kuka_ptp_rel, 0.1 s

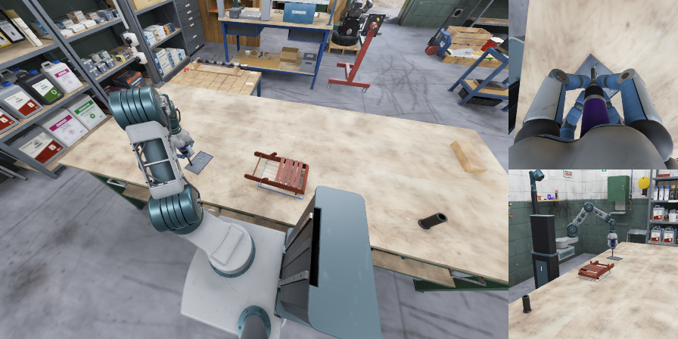R joints 14 42 32 99 -1 48 52, 456 -383 112, 3 -1 -100, -30 -95 0, 20, tips 0 -19 156, 20 0 156, 0 20 156, -20 0 155. Torso joints 576. Base. Head -75 54. Camera -41 92 779, 15 -57 -81, -97 -26 0

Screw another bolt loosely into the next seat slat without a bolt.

PTP_REL {A1 0.04, A2 -0.22, A3 0.32, A4 -0.40, A5 0.01, A6 0.08, A7 0.17}
GRIP(5.4)
